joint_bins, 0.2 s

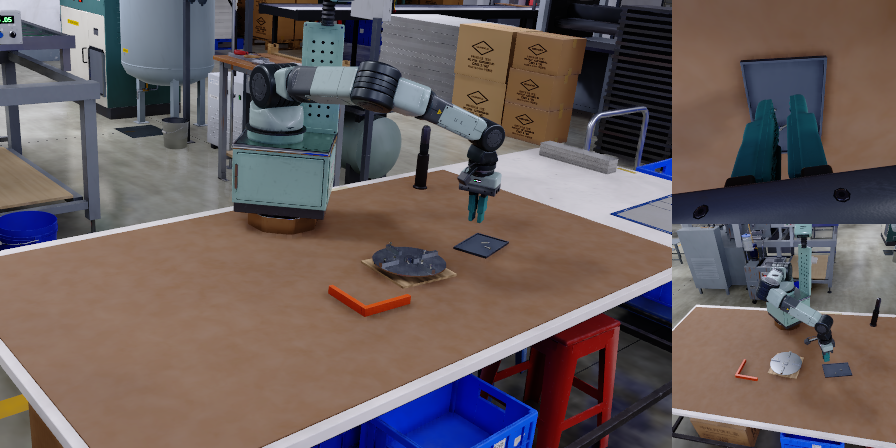R joints -41 78 66 86 -71 63 -37, 103 519 105, -9 4 -100, -40 -92 0, 12. Camera 1976 261 739, -94 -5 -35, -8 99 7

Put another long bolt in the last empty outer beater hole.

127 136 133 118 133 132 91 33
